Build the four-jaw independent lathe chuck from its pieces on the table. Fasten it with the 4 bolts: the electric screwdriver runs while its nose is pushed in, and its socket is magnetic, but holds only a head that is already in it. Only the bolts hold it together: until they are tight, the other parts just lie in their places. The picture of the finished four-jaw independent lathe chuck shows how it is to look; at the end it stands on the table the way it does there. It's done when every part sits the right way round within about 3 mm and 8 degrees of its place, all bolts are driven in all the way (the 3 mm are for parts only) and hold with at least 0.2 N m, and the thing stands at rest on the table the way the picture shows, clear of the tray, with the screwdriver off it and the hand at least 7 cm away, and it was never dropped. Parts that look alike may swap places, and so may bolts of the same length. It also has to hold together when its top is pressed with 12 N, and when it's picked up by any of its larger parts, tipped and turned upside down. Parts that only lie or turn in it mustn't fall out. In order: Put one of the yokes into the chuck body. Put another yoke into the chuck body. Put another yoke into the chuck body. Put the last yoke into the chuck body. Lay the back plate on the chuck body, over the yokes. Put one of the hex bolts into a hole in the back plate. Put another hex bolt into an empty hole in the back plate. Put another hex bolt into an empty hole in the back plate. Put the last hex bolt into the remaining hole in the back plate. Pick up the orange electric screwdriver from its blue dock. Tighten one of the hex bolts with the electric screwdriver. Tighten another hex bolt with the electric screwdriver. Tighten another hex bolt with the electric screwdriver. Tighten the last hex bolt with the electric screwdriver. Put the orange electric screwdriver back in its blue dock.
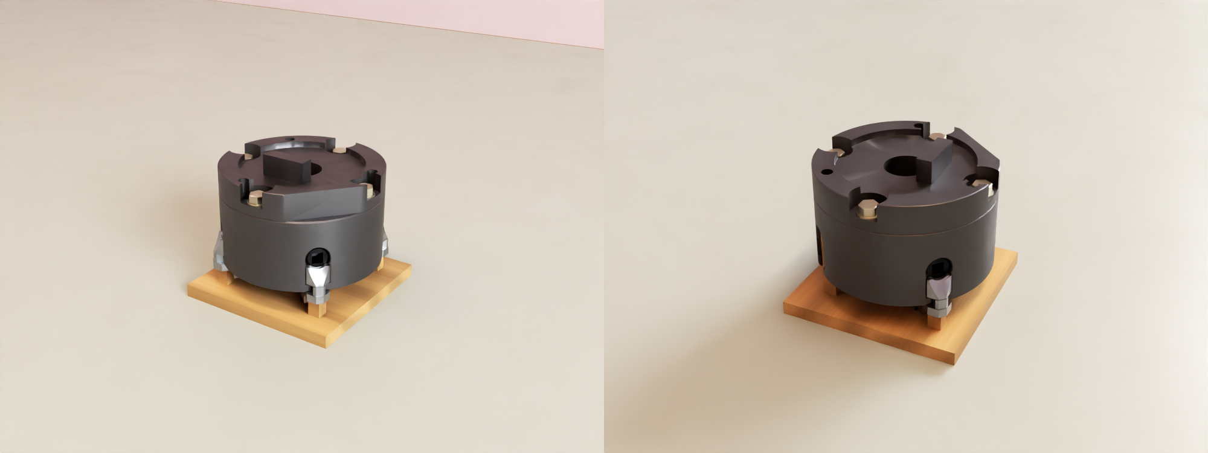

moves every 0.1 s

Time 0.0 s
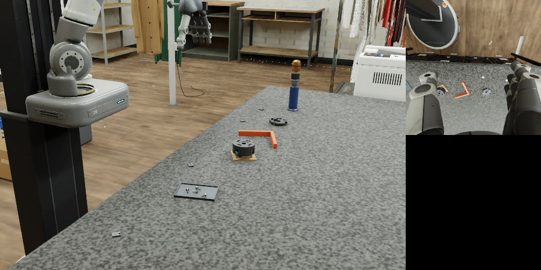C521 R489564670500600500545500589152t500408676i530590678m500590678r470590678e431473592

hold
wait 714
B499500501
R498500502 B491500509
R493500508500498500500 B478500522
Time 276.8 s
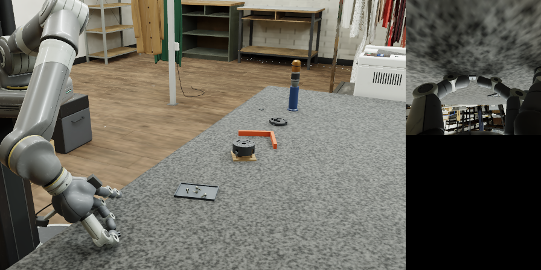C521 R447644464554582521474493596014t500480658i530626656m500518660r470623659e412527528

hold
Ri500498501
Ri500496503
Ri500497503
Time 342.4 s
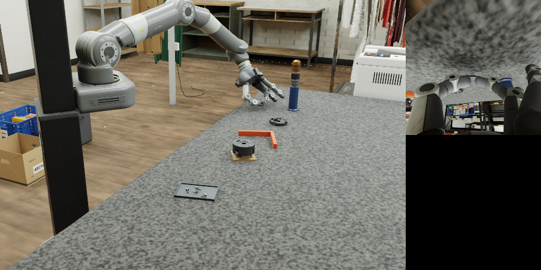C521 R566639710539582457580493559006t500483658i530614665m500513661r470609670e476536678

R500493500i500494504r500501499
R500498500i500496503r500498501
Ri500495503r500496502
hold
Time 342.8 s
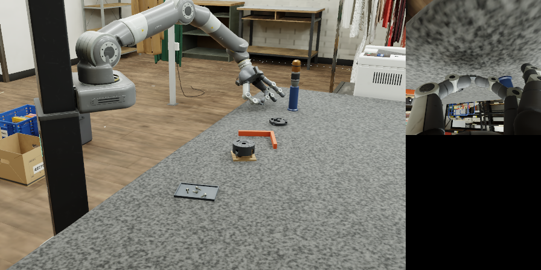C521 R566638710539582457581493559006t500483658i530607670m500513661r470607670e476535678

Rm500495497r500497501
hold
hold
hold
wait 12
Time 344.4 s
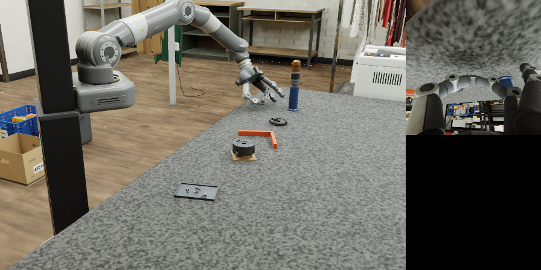C521 R566638710539582457581493559006t500483658i530605670m500513660r470605671e476536678

Rt500503499
hold
hold
hold
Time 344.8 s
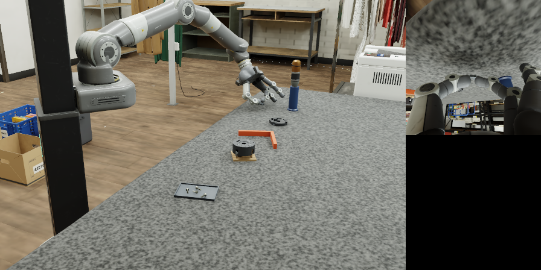C521 R566638710539582457581493559006t500483659i530605670m500513660r470605671e476536678

Rt500504498
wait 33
Rm500496498
hold
hold
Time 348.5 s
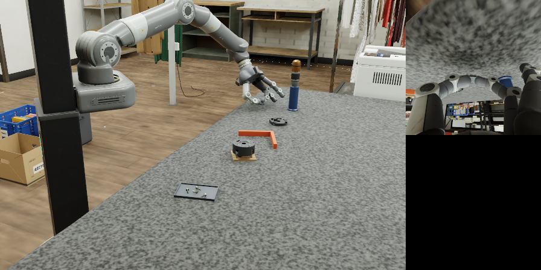C521 R566638710539582457581493559006t500483658i530605670m500513660r470605671e476536678

hold
hold
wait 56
Rm500496499
hold
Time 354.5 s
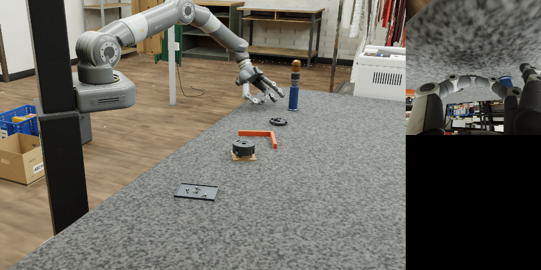C521 R566638710539582457581493559006t500484658i530605670m500513661r470605671e476536678

hold
R498499496501499501500m500495498
R490496486505498503500m500495497
R481493475508498506500
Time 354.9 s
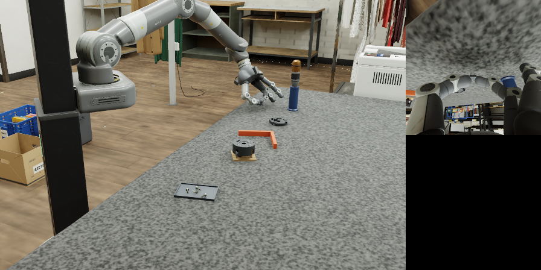C521 R563637706537585462580493560006t500484658i530605670m500513661r470605671e476529675

R475491469510497508500
R472492465511497509500
R470491462511497510500
R469490459511497510500
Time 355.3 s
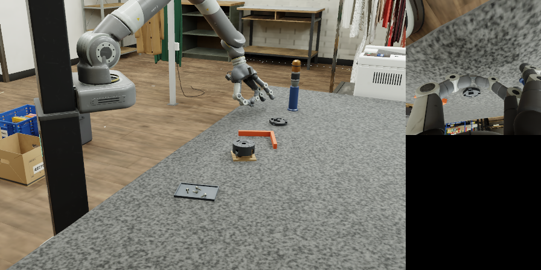C521 R550633690527594478577493563006t500484658i530605670m500513661r470605671e475507658

R469489457510497510500
R469490456509497510500
R470491455508497509500e493473449
R471491454506496508500
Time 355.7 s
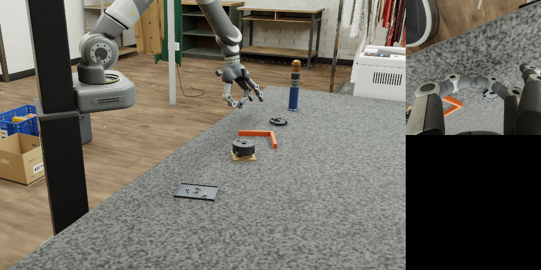C521 R536629671517598492574493567006t500484658i530605670m500513661r470605671e472491636

R472492453505496508500
R474493453505497508500
R476493451504497507500
R478493450503496505500
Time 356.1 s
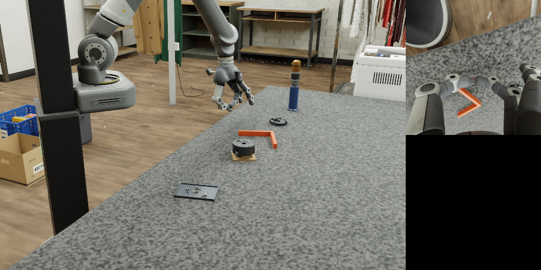C521 R524625650508600499570495571006t500484658i530605670m500513661r470605671e465482618

R480494448502496504500
R485495446502496503500
R491495446502496503500
R496495448503496502500
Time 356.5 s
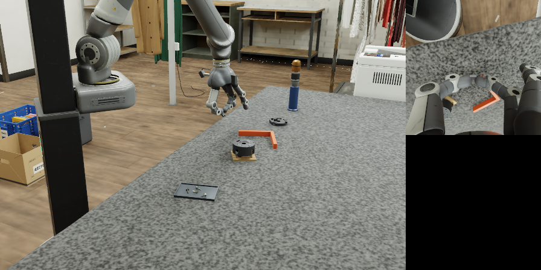C521 R518623626505600503566495575006t500484658i530605670m500513661r470605671e457478604

R502497449504495502500
R507498450505495502500
R512499450507495502500e501510458
R516500449509495503500
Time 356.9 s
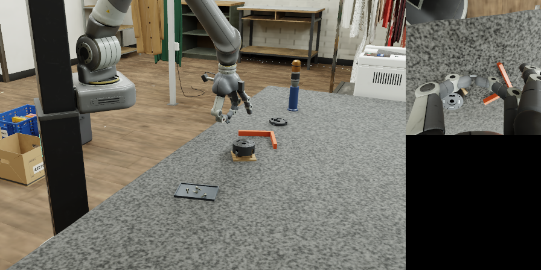C521 R522622604502599513559489580006t500484658i530605670m500513661r470605671e455479588

R521501450511495504500
R525502452513494505500
R526503456515493507500
R526505459515493508500
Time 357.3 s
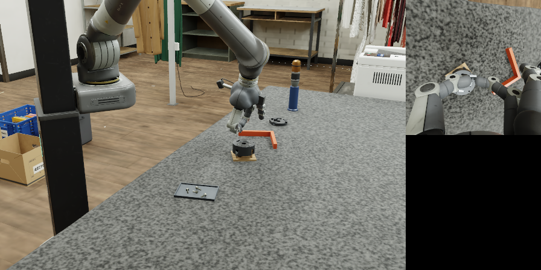C521 R532623584491594533553476581006t500484658i530605670m500513661r470605671e461493566

R520507471511495506500
R510509485506497503500m500495497
R503505496
R501502500
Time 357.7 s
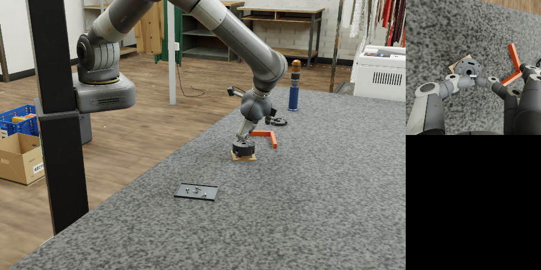C521 R536625577485590541551472581006t500484658i530605670m500513661r470605671e467505557

hold
hold
hold
hold
hold
hold
hold
hold
hold
hold
hold
hold
hold
Rm500494497
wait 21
Rm500494496
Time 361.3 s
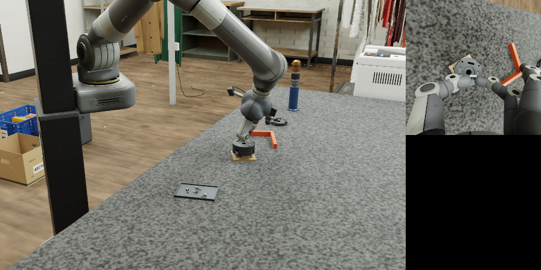C521 R536625578485590540551472582006t500484658i530605670m500513661r470605671e467504558

hold
Rt500503499
hold
hold
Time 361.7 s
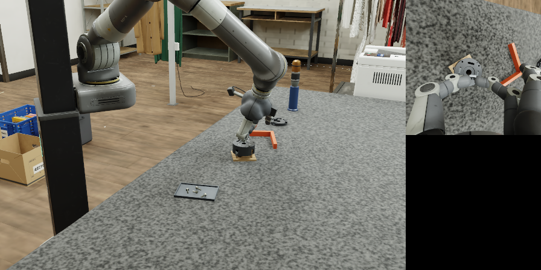C521 R536625578485590540551472582006t500483659i530605670m500513660r470605671e467504558

hold
Rm500495498
hold
hold
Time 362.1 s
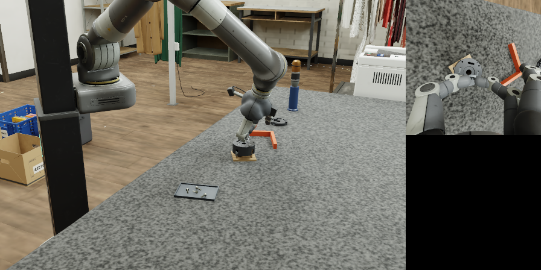C521 R536625578485590540551472582006t500483659i530605670m500512660r470605671e467504558

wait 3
Rm500496498
Rt500504497
hold
hold
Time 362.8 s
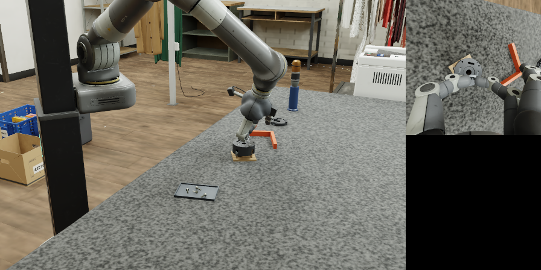C521 R536625578485590540551472582006t500483659i530605670m500512660r470605671e467504558

hold
hold
hold
hold
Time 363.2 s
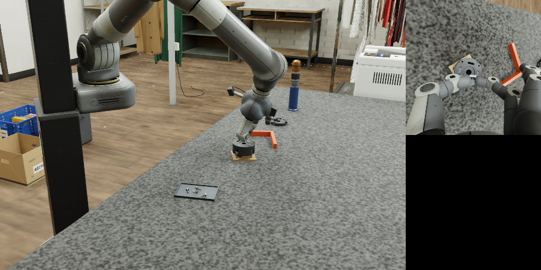C521 R536625578485590540551472582006t500484659i530605670m500513660r470605671e467504558

hold
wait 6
R497500501t500505497i500499501m500493496r500499501
R491502505501501500500t500506497i500495503m500491496r500496503
R486504508i500494504r500495503
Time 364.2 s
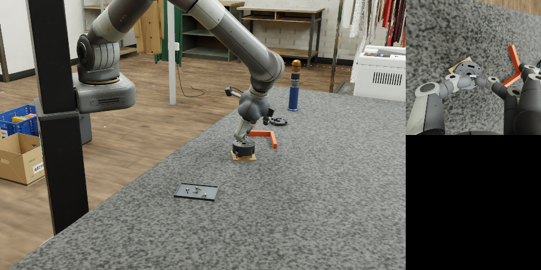C521 R535626579486590541551472581006t500484659i530604671m500513660r470604671e466504557

R484505511501501500500i500492504r500493504
R487505509501502500500i500494503r500494503
R493505505r500495502
R497505502501500501500i500498501m500491495
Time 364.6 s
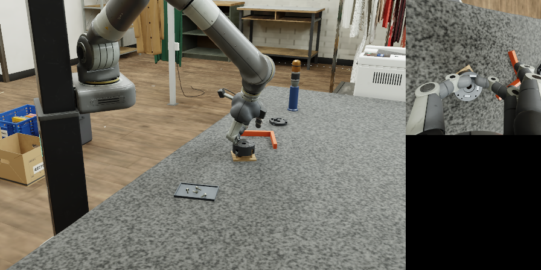C521 R529628582487590542553471580006t500484659i530597675m500513661r470597675e464502557

R498504502501500502500i500498501r500498501
R499503501504500505500
R501502499508500509500
R502503498511500512500
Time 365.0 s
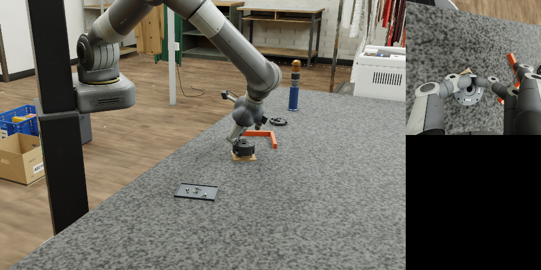C521 R529629583480585548555470578006t500484659i530595676m500513661r470595676e467507555

R502504498513499514500
R501504498512498513500
R501504498509498511500
R501503498506499508500
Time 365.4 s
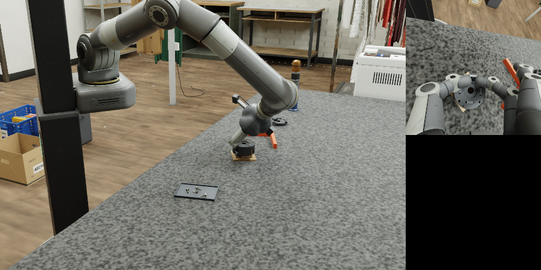C521 R529630582463569562560467573006t500484659i530595676m500513661r470595676e476522551

R500502499
hold
hold
hold
hold
hold
hold
hold
hold
hold
hold
hold
hold
hold
hold
hold
hold
hold
hold
hold
hold
Rt500505497
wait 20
R500501499500499501500
